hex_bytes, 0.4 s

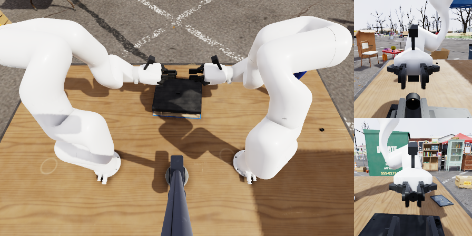R 84 607 546, -100 0 0, 0 0 100, 30. L -29 607 547, 100 0 0, 0 0 -100, 15. Head 0 63. Camera 788, 0 89 45, 100 0 0

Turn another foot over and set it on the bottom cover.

8008017BD7FF800800A938008008027FF800800FEA800800
